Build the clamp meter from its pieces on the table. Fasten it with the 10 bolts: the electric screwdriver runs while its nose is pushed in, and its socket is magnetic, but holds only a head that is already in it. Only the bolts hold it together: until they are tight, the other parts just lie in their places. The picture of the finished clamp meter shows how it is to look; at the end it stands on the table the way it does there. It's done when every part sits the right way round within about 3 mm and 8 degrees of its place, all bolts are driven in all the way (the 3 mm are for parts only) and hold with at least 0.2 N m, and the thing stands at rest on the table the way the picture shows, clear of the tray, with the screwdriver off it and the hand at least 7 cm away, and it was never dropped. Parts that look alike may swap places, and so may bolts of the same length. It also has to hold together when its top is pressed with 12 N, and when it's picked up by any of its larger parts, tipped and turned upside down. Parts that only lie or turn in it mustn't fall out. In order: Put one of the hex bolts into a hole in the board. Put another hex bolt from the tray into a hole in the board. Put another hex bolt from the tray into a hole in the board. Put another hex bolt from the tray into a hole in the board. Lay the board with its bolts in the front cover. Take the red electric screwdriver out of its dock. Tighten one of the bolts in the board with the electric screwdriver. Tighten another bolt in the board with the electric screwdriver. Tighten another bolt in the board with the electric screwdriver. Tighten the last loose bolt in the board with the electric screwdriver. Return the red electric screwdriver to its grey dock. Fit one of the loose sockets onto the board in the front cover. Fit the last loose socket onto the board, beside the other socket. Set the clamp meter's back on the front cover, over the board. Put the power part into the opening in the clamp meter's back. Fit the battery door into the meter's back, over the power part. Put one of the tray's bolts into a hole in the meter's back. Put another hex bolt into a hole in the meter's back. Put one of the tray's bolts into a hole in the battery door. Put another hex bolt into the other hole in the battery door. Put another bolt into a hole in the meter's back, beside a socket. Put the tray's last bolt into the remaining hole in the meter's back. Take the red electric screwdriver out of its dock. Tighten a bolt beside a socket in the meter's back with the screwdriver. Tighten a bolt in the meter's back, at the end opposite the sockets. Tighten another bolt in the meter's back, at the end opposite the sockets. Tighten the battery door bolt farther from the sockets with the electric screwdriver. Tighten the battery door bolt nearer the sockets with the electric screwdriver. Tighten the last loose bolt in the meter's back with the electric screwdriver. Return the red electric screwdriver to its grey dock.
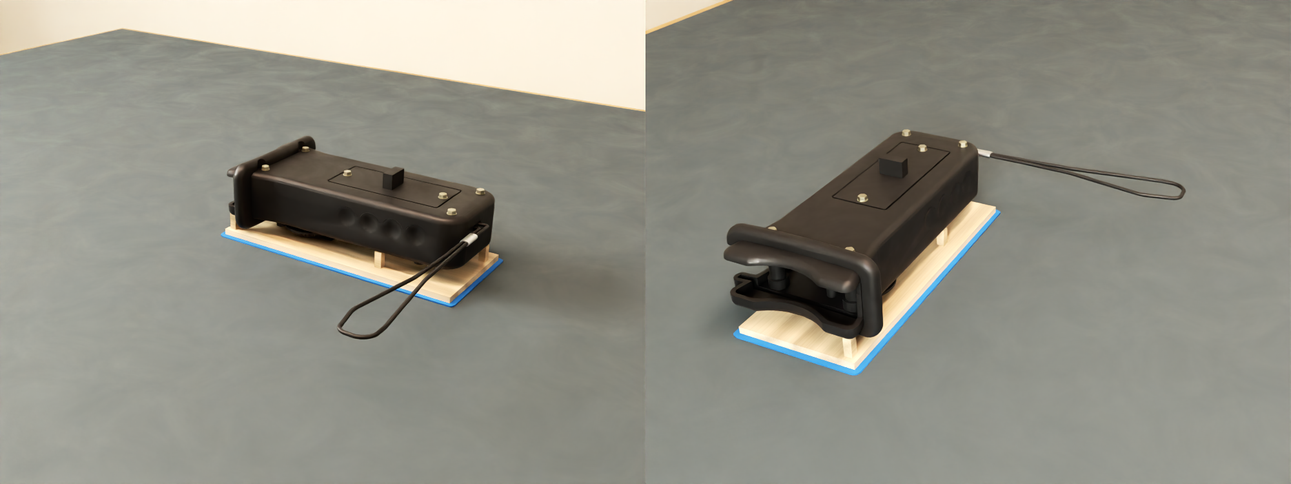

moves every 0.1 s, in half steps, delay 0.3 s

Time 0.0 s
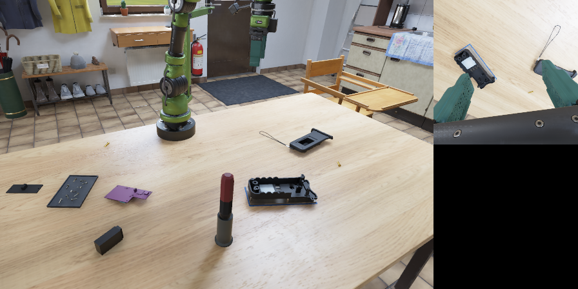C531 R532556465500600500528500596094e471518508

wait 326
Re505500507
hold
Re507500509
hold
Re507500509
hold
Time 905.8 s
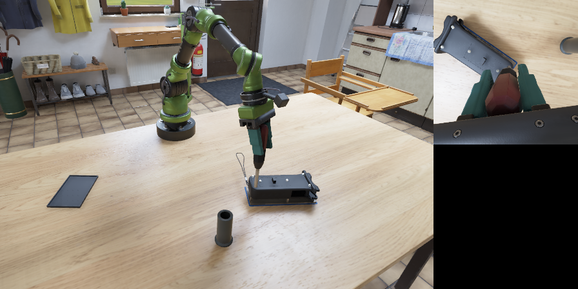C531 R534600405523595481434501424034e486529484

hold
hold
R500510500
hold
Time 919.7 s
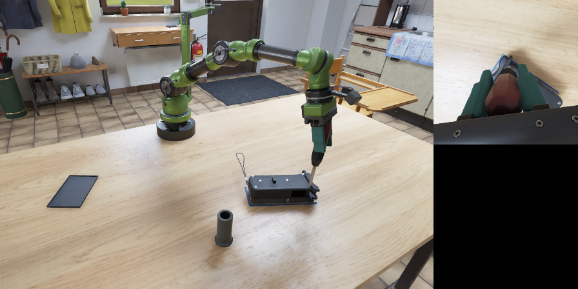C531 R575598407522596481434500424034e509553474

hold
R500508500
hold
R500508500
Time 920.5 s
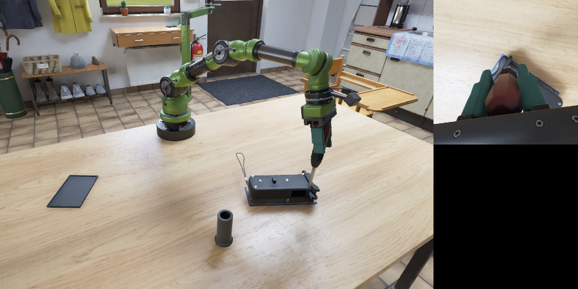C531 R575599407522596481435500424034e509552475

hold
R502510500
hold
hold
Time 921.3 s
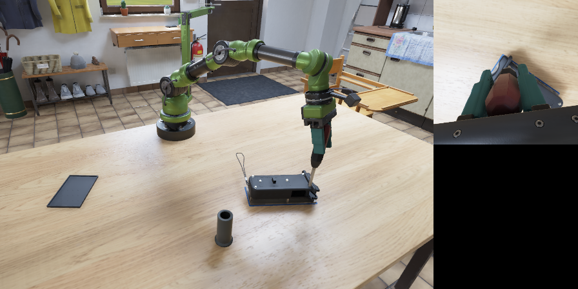C531 R575600407522596481435500424034e509553475

R500512500
hold
hold
R500512500
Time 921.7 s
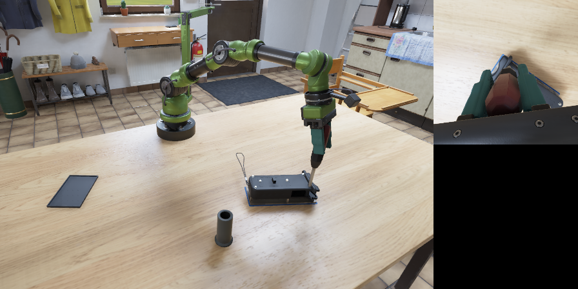C531 R575600407522596481435500424034e509552475

hold
hold
R502512500
hold
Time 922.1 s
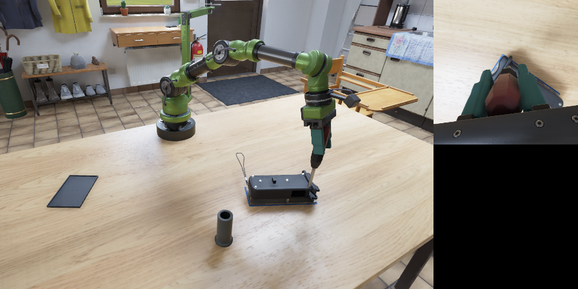C531 R575600407522596481435500424034e509552475

hold
hold
hold
R500512500
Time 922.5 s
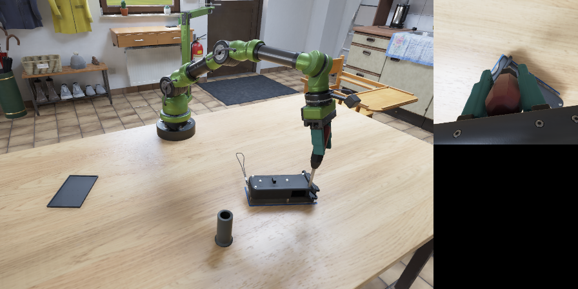C531 R575600408522596481435500424034e509552475

hold
hold
hold
hold
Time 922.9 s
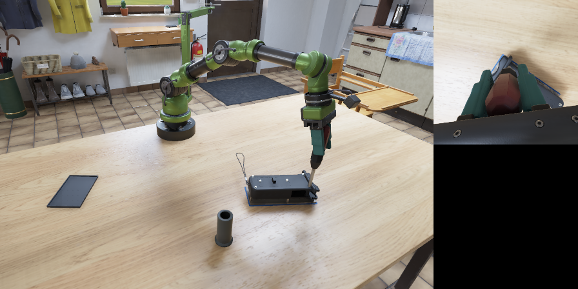C531 R575601407522596481435500424034e509552475

hold
hold
hold
hold
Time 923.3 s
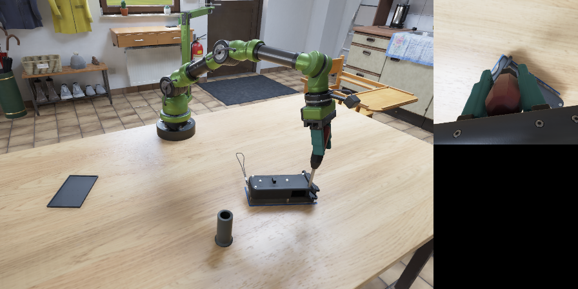C531 R575601408522596481435500424034e509552475

hold
hold
hold
hold
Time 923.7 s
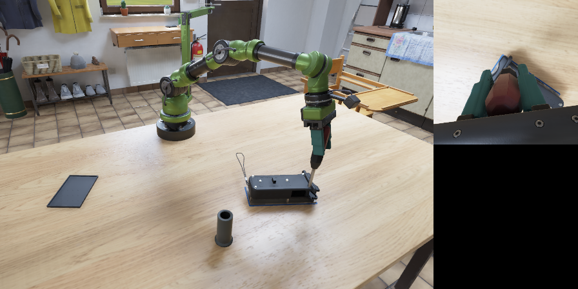C531 R575601408522596481435500424034e509552475

hold
hold
hold
hold
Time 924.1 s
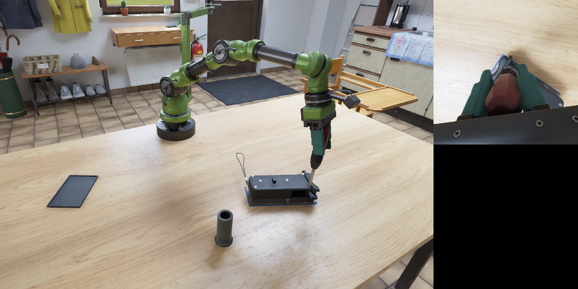C531 R575601408522596481435500424034e509552475

hold
hold
hold
hold
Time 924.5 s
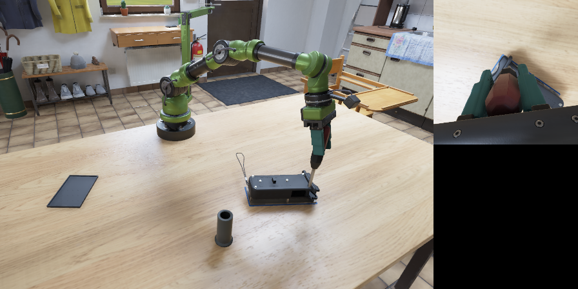C531 R575601408522596481435500424034e509552475

hold
hold
hold
hold
hold
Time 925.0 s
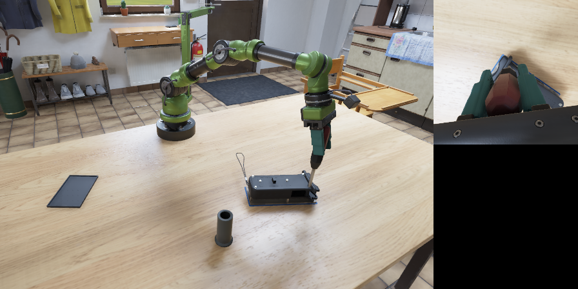C531 R575601408522596481435500424034e509552475

hold
hold
hold
hold
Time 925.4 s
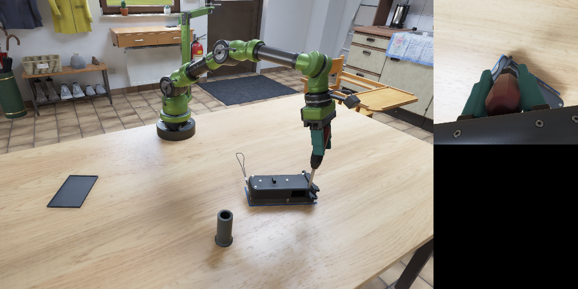C531 R575601408522596481435500424034e509552475

hold
hold
hold
hold
hold
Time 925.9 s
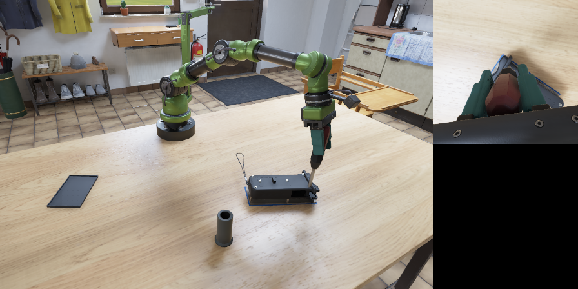C531 R575601408522596481435500424034e509552475

hold
hold
hold
hold
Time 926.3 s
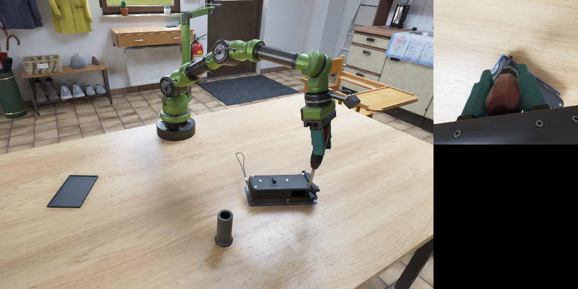C531 R575601408522596481435500424034e509552475

hold
hold
hold
hold
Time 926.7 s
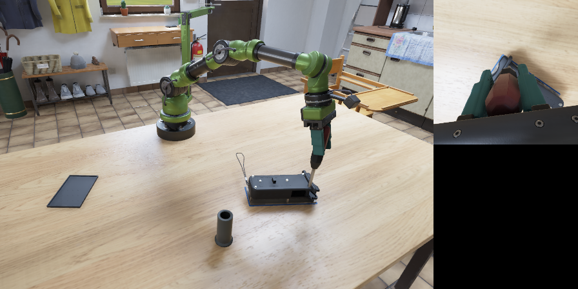C531 R575601408522596481435500424034e509552475

hold
hold
hold
hold
hold
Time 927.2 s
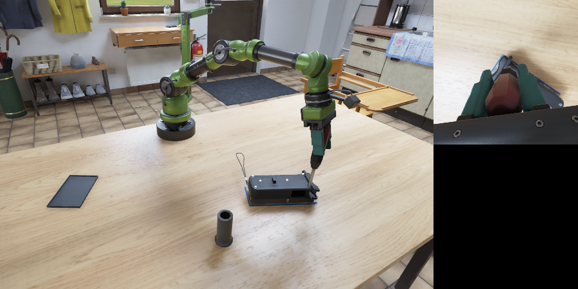C531 R575601408522596481435500424034e509552475

hold
hold
hold
hold
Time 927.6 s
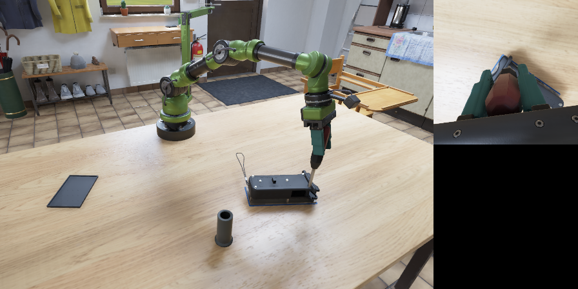C531 R575601408522596481435500424034e509552475

hold
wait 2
R500508500
R500500498
R500494498500500500500
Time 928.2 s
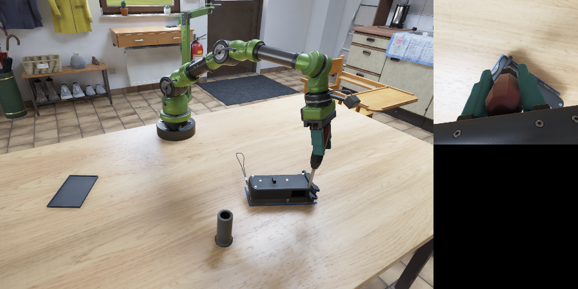C531 R575601408522596481435500424034e509552475

R502498500500494500500
R502490500500490500500
R502460500
R501436504
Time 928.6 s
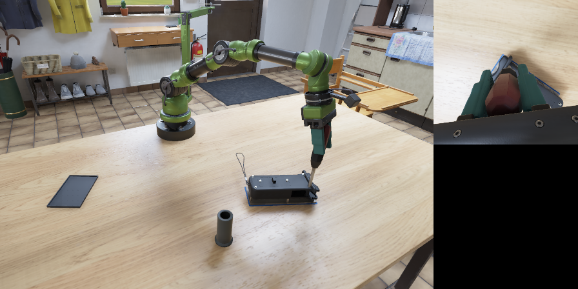C531 R575600407522596481435500424034e509553475

R497462517
R493498533500502500500
R492512552500504500500
R489516560500506500500
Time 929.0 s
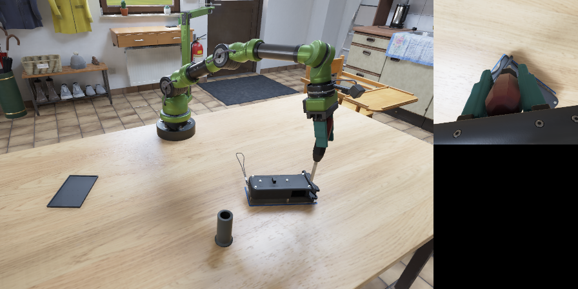C531 R575592408523596482438500422034e509553474

R488514552500506500500
R490508538500504500500
R495502521
hold
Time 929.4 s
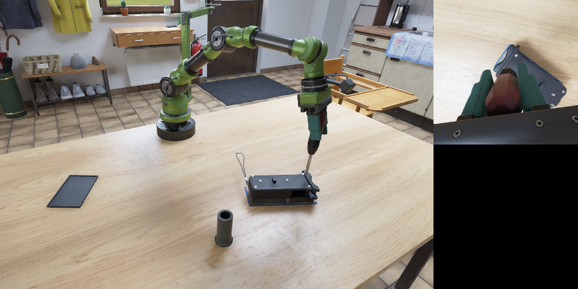C531 R573595418523596481436500423034e506542484

hold
hold
hold
hold
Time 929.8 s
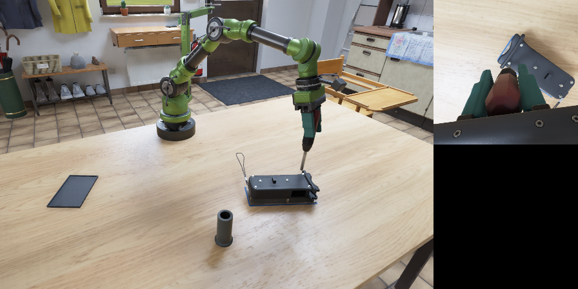C531 R572596423522596481434500425034e504537488

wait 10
R504500497
R509504491
R507504491
R503500495
R502500500
R500504500
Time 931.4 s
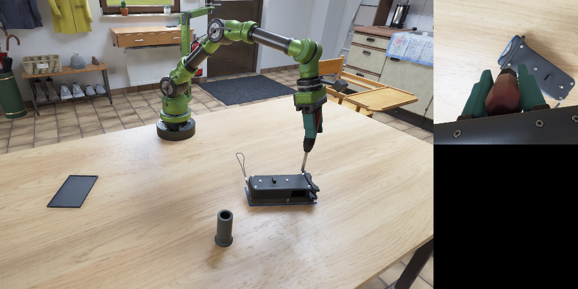C531 R573597422522596481434500424034e505539487

hold
hold
hold
hold
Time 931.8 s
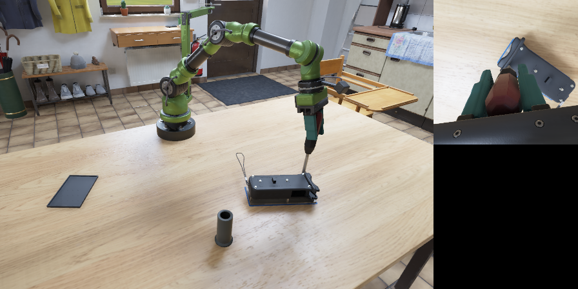C531 R574597421522596481434500424034e505540487

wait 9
R500496500
R502494498
hold
hold
hold
hold
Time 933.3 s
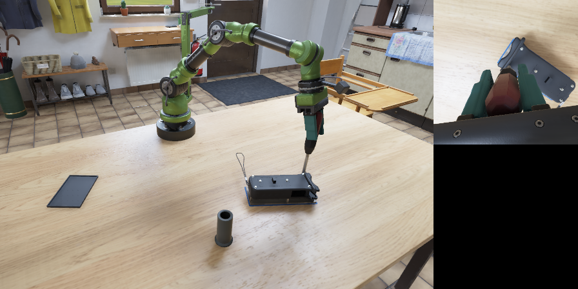C531 R574597421522596481434500424034e505540487

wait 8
R498500500
R498502500
R500504500
R500504500
hold
R500502500
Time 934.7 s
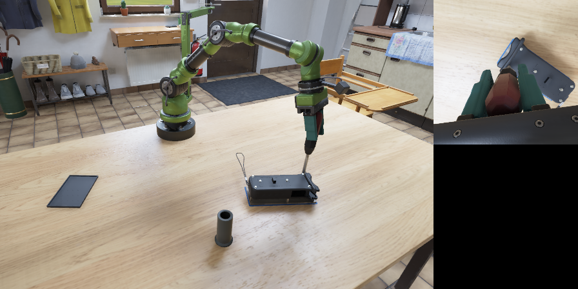C531 R574597421522596481434500424034e505540487

hold
R500502500
R500502500e493498497
R500502500
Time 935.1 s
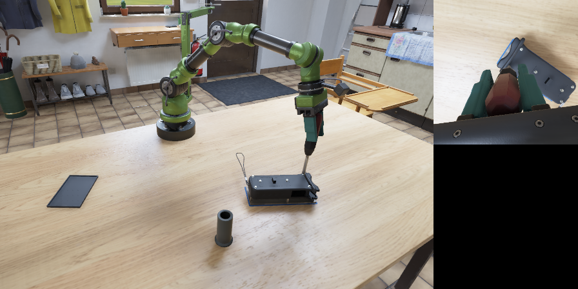C531 R574598421522596481434500424034e505540486

R500504500
R500506500
R500508500
R500508500
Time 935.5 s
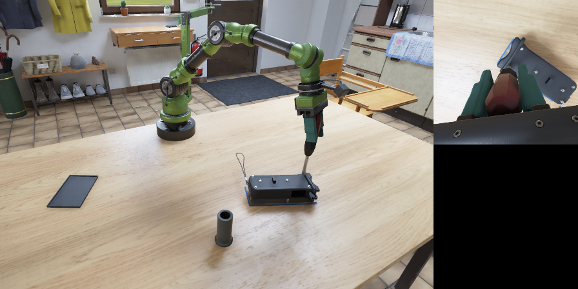C531 R574599421522596481434500424034e505540486

R500508500
hold
R500508500
R500510500
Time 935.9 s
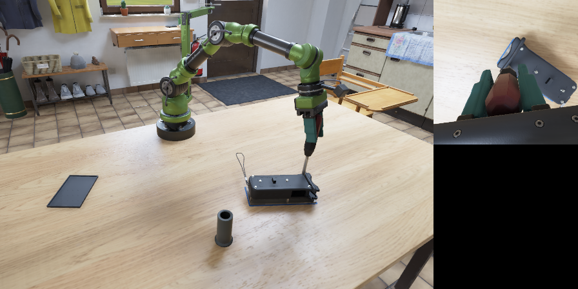C531 R574599421522596481434500424034e505540486

hold
hold
hold
R500510500
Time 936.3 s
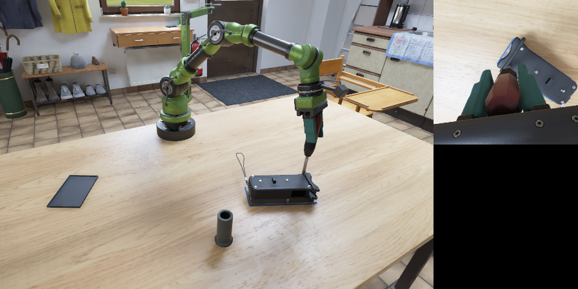C531 R574599421522596481434500424034e505540486

hold
hold
R500510500
hold
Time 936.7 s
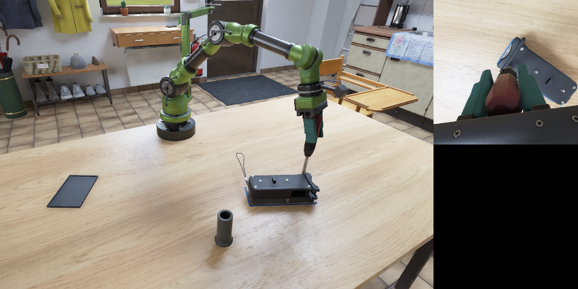C531 R574599421522596481435500424034e505540486

R500512500
hold
hold
hold
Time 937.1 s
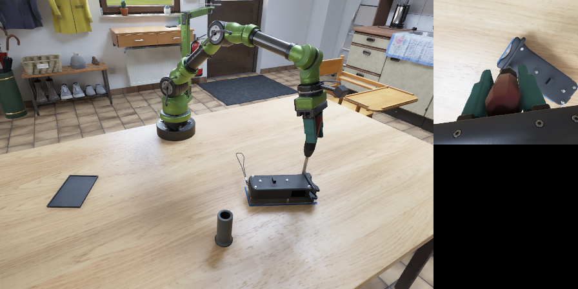C531 R574600421522596481435500424034e505540486

hold
R500512498
hold
hold
